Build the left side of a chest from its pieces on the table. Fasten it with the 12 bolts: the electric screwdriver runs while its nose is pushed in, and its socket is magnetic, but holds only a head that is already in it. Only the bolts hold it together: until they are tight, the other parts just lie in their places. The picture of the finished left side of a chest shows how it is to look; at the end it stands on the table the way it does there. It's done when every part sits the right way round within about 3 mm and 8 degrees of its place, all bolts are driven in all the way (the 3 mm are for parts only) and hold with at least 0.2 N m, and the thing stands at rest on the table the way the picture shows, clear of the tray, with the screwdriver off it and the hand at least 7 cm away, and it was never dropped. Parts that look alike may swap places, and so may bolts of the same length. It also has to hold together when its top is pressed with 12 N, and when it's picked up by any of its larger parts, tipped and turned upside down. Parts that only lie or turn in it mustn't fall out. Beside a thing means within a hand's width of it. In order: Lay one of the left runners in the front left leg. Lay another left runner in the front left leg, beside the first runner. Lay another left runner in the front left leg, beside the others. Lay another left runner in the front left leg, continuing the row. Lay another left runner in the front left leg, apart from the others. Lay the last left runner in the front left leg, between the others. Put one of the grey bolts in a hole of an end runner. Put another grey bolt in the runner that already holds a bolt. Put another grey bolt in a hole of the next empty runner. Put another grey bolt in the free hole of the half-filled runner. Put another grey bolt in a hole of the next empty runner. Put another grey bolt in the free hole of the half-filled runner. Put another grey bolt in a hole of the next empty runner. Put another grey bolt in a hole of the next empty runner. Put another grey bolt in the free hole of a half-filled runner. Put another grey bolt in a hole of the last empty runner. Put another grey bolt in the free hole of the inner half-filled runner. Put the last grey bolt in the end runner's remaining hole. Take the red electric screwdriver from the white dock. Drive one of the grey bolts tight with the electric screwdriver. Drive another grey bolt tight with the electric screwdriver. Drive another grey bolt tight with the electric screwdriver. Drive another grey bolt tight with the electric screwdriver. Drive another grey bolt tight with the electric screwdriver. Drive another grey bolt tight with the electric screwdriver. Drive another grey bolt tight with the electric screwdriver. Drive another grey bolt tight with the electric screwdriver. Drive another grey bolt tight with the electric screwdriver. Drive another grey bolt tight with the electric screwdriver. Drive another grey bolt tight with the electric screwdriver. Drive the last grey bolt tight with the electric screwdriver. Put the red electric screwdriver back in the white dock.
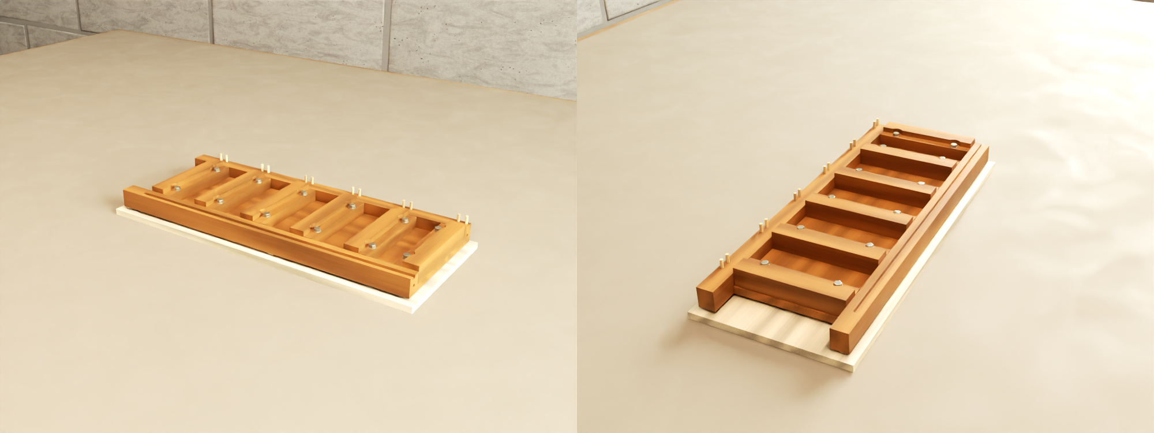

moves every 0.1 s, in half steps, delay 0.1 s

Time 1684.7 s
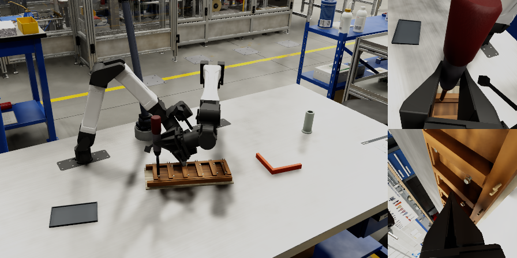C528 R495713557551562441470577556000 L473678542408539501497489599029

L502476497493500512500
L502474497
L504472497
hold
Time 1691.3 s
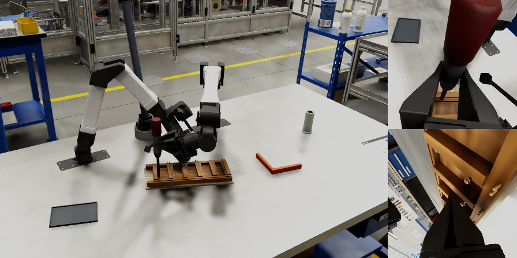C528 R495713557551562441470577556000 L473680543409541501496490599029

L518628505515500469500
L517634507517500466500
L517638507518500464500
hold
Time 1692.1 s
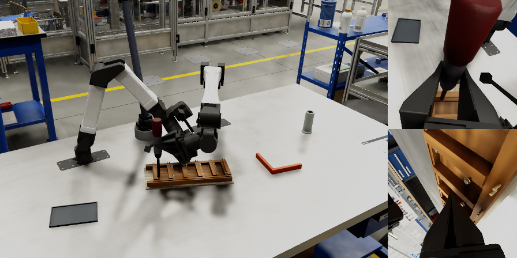C528 R495713557551562441470577556000 L473681543408540500496490599029

hold
hold
hold
hold
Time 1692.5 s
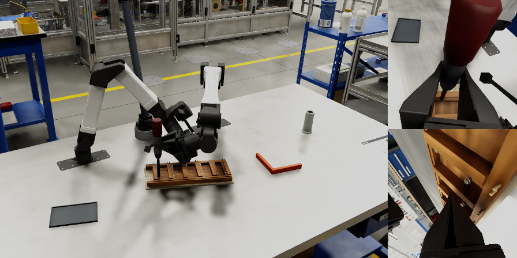C528 R495713557551562440470577556000 L473681543408540500496490599029

hold
hold
hold
hold
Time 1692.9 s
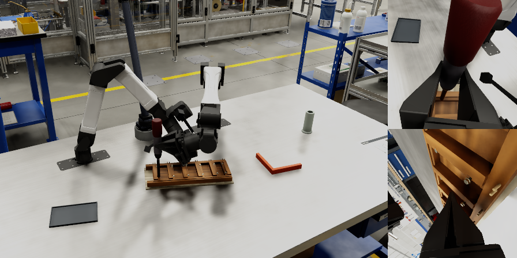C528 R495713557551562440470577556000 L473681543408540500496490599029

hold
hold
hold
hold
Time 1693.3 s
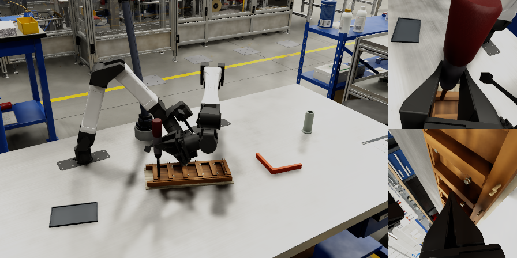C528 R495713557551562440470577556000 L473681543408540500496490599029

hold
hold
hold
hold
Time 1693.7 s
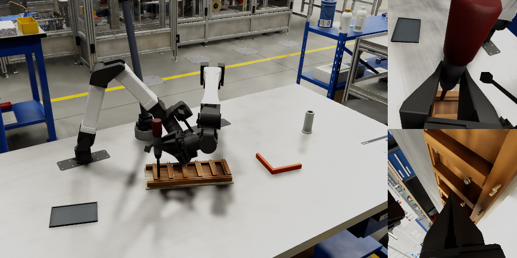C528 R495713557551562440470577556000 L473681543408540500496490599029

hold
hold
hold
hold
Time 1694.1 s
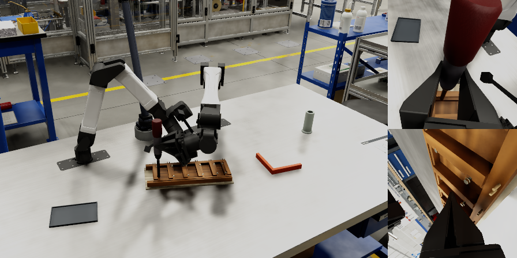C528 R495713557551562440470577556000 L473681542408540500496490599029

hold
hold
hold
hold
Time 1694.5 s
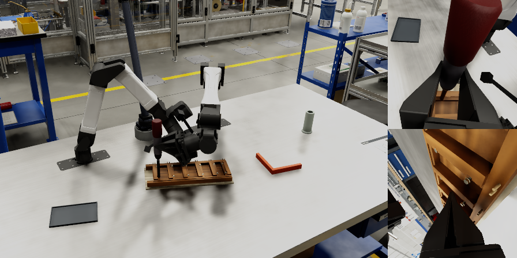C528 R495713557551562440470577556000 L473681542408540500496490599029

hold
hold
hold
hold
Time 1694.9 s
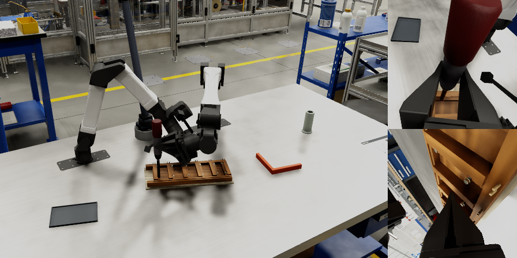C528 R495713557551562440470577556000 L473681542409540500496490599029

hold
hold
hold
hold
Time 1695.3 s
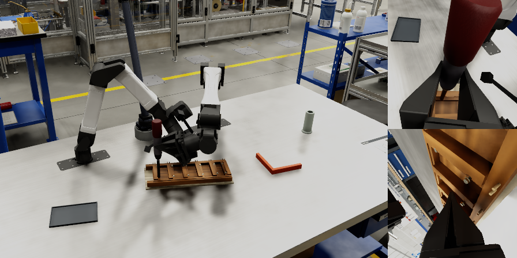C528 R495713558551562441470577556000 L473682542409540500496490599029

hold
hold
hold
hold
hold
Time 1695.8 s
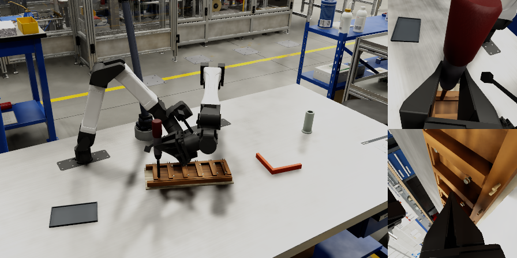C528 R495713558551562441470577556000 L473682542409540500496490599029

hold
hold
hold
hold
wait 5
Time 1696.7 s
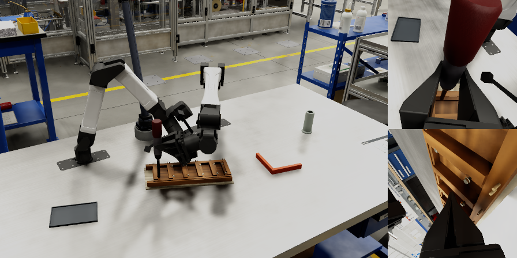C528 R495713558551562440470577556000 L473682542409540500496490599029

hold
hold
hold
hold
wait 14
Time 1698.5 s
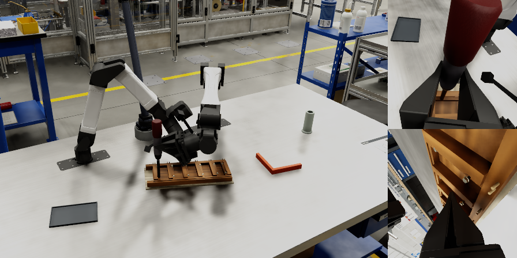C528 R495713558551562441470577556000 L473682542409540500496490599029

hold
hold
hold
R500500500500500500500 L500500500500500500500
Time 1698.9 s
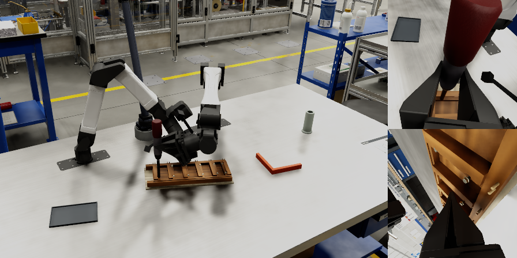C528 R495713558551562441470578555000 L473682542409540500496490599029

hold
hold
hold
hold
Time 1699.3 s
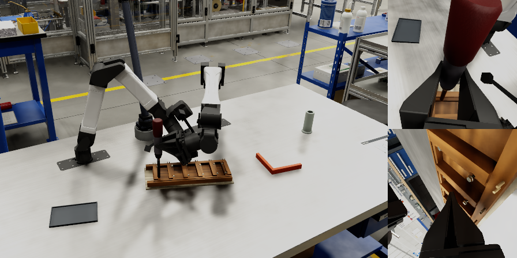C528 R496711557551560439471579554000 L473680543408538501496489599029

hold
hold
hold
hold
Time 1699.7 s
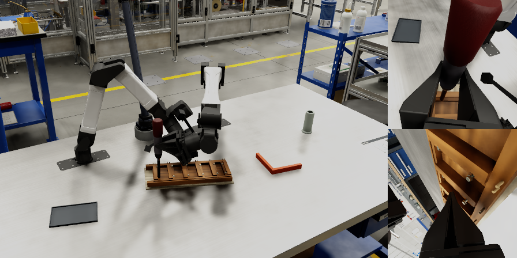C528 R496712557552560439471579554000 L473680543408538501496489599029

hold
hold
hold
hold
